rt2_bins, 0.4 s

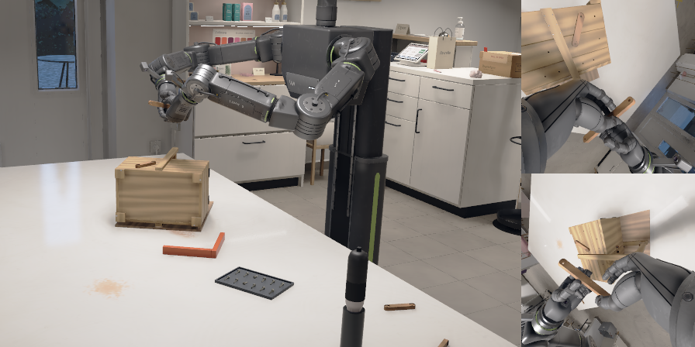R 549 -24 295, -2 100 0, 24 1 -97, 29, tips 12 19 104, 19 60 105, 5 60 105, -8 34 56, -18 33 50. L 588 8 304, 0 -100 -1, -26 -1 97, 8, tips 13 -28 104, 20 -49 105, 5 -49 106, -9 -36 47, -18 -35 43. Base. Camera 1261 1782 622, -47 -84 -26, -88 48 4

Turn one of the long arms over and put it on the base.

0 129 136 129 128 128 129 163 128 128 128 128 128 128 128 128 128 128 128 128 128 128 128 128 128 128 128 128 128 255 128 128 128 128 128 128 128 128 128 128 128 128 128 128 128 128 128 128
